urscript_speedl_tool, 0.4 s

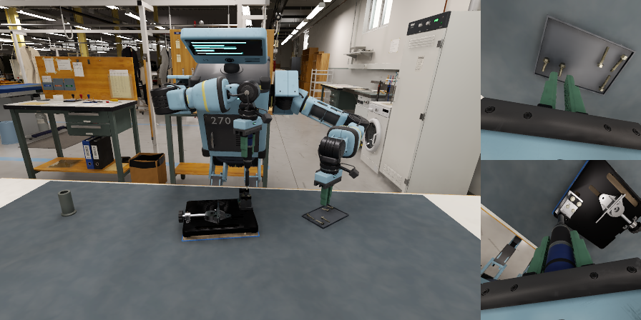R 29 283 882, 0 100 0, -56 0 -83, 31. L 322 469 873, 0 100 0, -74 0 -67, 13. Base. Camera 1271, 0 33 94, 100 -1 0

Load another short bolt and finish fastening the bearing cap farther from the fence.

speedl(in_tool([0.000, 0.001, 0.013, 0.00, 0.00, 0.00]), a=5) # right
rq_move(255) # right
speedl(in_tool([0.000, 0.000, 0.000, 0.00, 0.00, 0.00]), a=5) # left
rq_move(225) # left
set_base([0.000, 0.000, 0.000])
